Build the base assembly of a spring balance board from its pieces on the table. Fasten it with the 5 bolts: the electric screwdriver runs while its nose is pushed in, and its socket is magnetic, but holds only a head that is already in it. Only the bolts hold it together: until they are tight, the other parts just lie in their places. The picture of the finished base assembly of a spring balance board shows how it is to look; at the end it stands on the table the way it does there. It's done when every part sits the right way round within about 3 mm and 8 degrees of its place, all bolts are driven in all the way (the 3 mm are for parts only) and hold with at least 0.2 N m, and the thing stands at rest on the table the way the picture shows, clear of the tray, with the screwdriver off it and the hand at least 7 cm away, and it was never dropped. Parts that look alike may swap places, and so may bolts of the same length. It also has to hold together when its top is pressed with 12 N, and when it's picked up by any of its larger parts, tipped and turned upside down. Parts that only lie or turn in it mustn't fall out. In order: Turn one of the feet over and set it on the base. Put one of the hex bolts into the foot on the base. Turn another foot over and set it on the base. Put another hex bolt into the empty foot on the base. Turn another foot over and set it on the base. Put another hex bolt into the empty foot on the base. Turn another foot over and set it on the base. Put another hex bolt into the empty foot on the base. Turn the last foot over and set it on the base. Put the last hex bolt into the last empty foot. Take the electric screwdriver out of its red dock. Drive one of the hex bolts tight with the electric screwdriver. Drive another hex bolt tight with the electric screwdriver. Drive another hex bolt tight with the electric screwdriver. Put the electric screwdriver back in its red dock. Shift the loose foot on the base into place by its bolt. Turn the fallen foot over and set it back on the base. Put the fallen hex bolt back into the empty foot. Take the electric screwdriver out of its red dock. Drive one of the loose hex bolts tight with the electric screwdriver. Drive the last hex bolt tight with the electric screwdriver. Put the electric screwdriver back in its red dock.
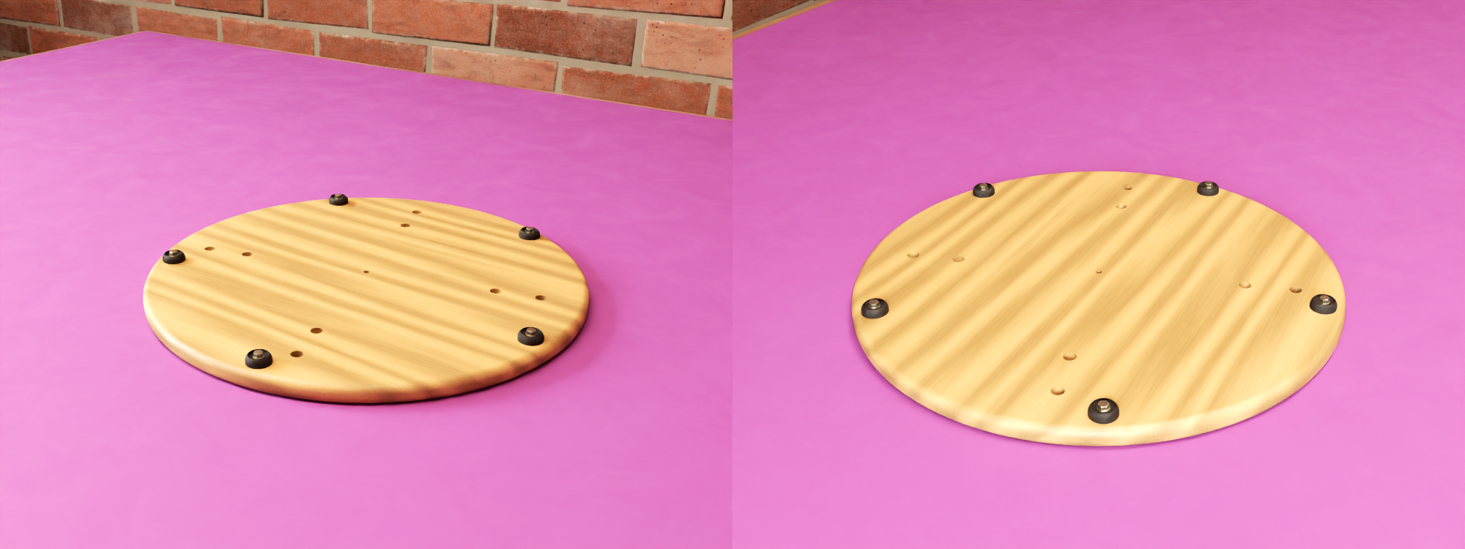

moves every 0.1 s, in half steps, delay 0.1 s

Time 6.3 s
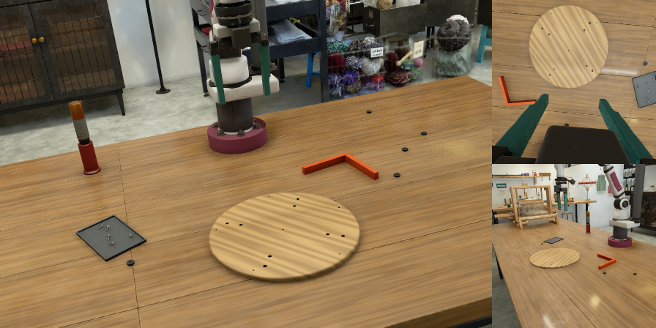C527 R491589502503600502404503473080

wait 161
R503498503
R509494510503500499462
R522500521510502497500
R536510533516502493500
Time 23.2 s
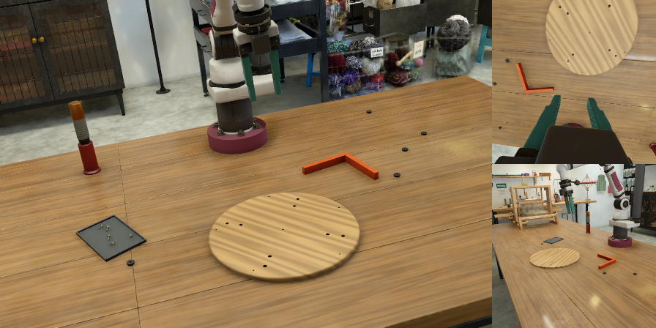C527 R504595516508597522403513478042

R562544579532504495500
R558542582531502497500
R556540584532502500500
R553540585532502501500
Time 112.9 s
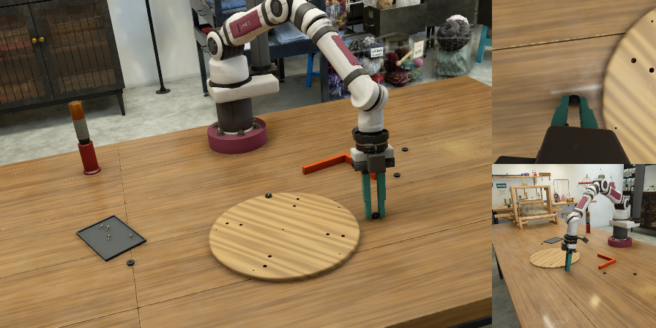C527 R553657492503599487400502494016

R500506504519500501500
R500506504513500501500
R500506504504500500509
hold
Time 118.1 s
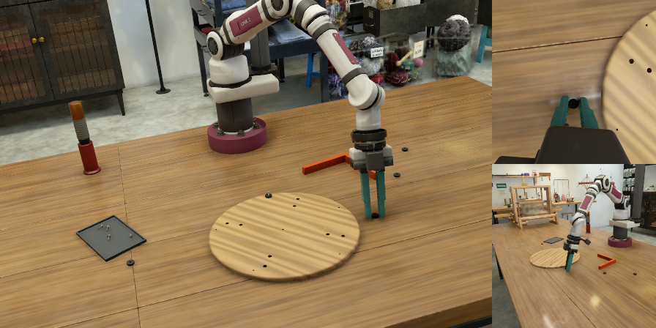C527 R553657492504597475400502494015

R500500500
R499492497500500500497
R495482492
R486476475
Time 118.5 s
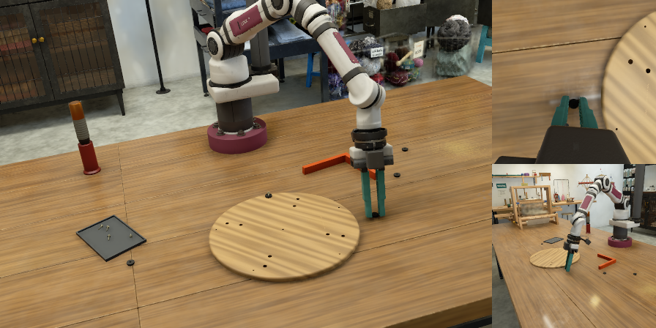C527 R553656491503597475400502494015

R477472459501498503500
R467472442503498503500
R456474430503496503500
R451474421500494504500
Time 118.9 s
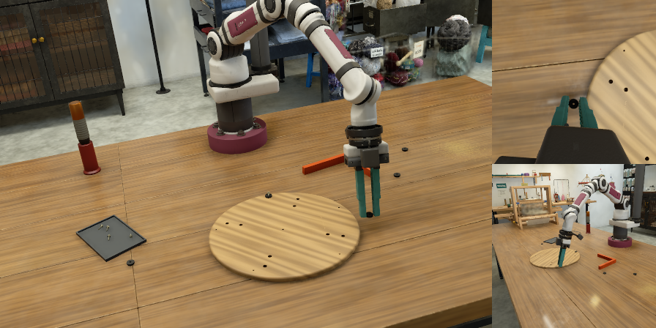C527 R547650481502597477400501493015

R451476417497492503500
R454490420496492499500
R454502429497492497500
R460510442497494497500
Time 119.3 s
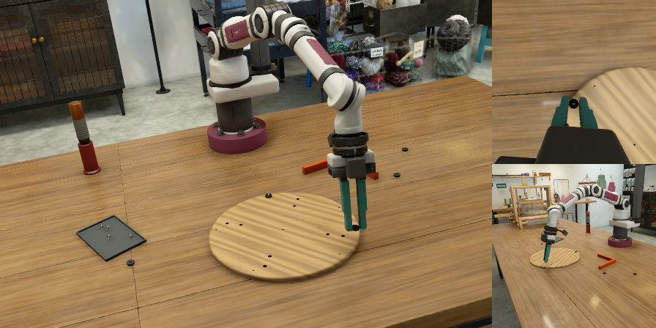C527 R537647465504597476401501487015

R468516455497496497500
R478516472
R489514485498498499500
R494508493
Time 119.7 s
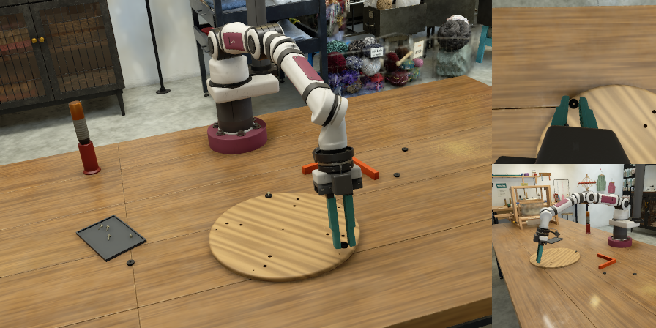C527 R531650457506597476401502484015

hold
hold
hold
hold
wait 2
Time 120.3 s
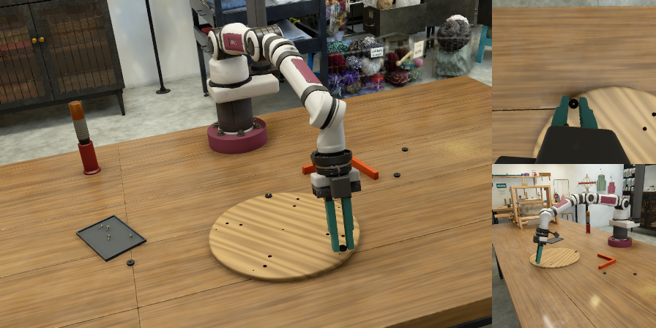C527 R531650456506597475401502483015

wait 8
R500502500
R499506502
R497508503
R494510504
R494510504
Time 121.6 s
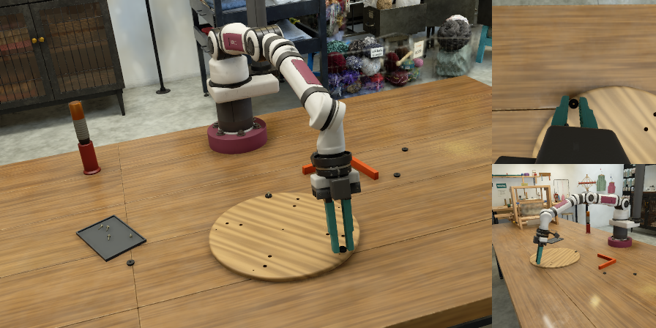C527 R530652457506597475401502483015

R496508505
R496508505
R497506503
R499506502
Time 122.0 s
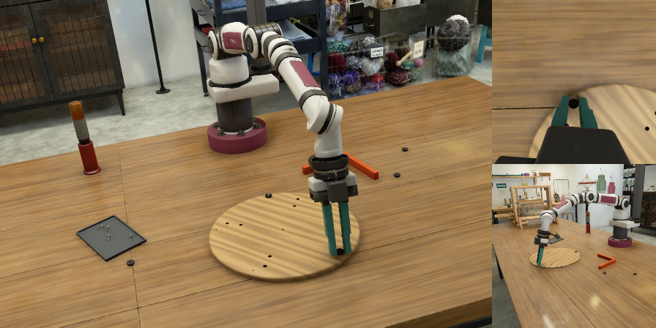C527 R529653457506597475401502483015

R500504500
R500504500
R502504501
R502506501
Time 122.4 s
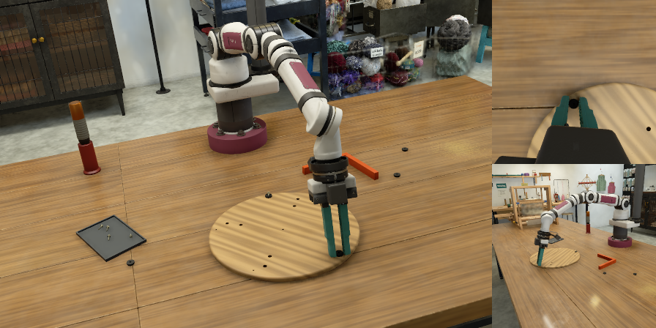C527 R529654458506597475401502483015

R502508501
R500510500
R500500500
hold
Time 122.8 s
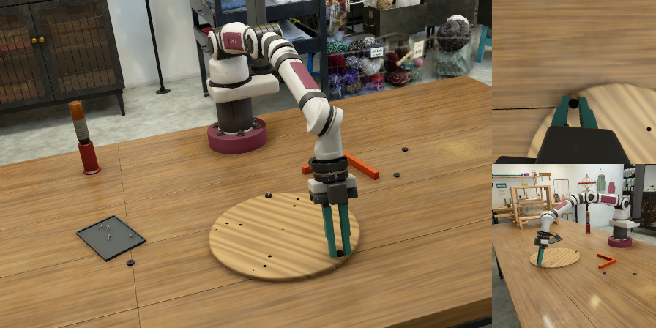C527 R529654458506597475401502483015

hold
hold
hold
hold
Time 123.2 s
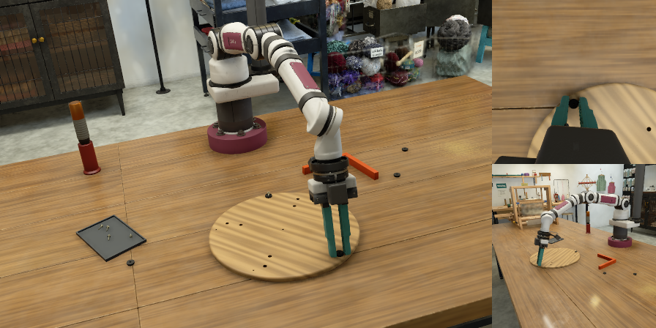C527 R529654458506597475401502483015

hold
hold
hold
hold
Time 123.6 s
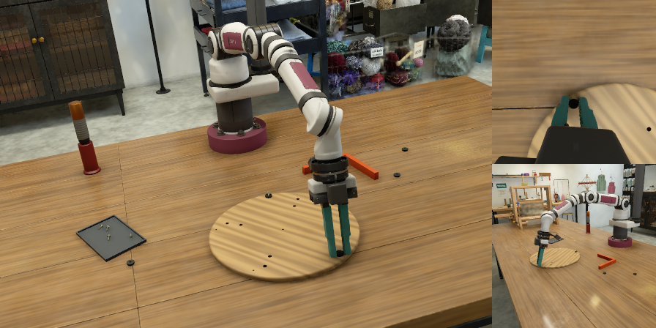C527 R529654458506597475401502483015

hold
hold
hold
hold
hold
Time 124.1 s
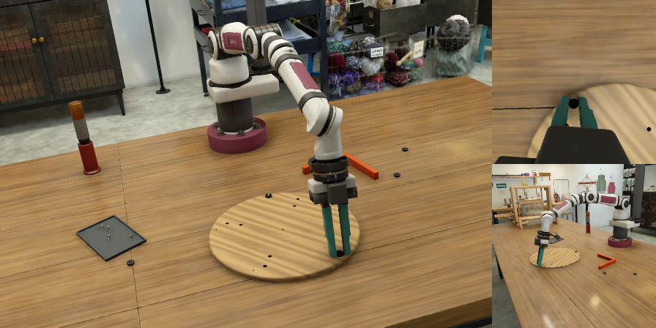C527 R529654458506597475401502483015

hold
hold
hold
hold
hold
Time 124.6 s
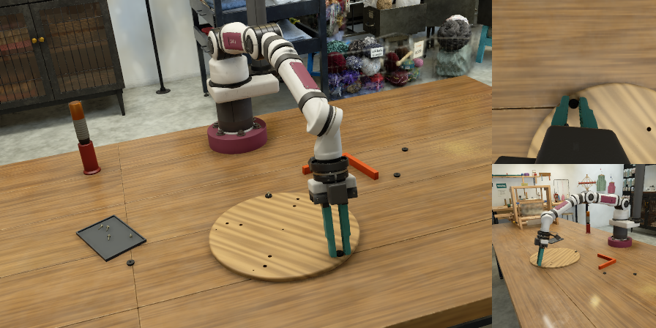C527 R529654458506597475401502483015

hold
hold
hold
hold
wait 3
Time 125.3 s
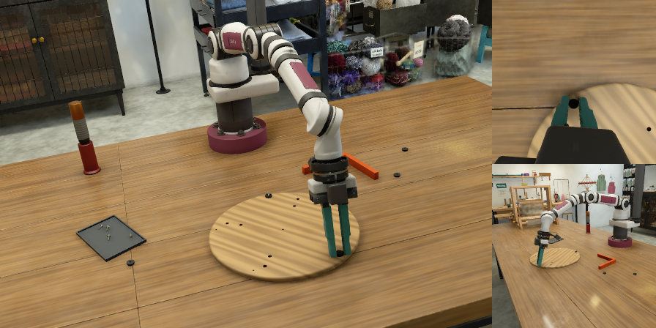C527 R529654458506597475401502483015

hold
hold
hold
hold
